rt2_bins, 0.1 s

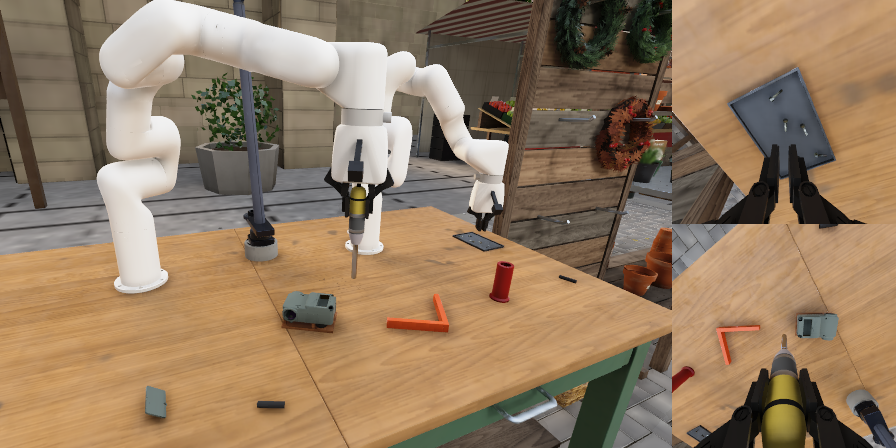R 442 95 279, 0 0 -100, -53 -85 0, 31. L 157 736 70, -2 0 -100, -40 -92 0, 9. Camera 1054 -230 480, -86 39 -33, 41 91 3

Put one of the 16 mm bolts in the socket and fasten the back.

0 128 128 128 128 128 128 253 128 128 126 129 127 129 227
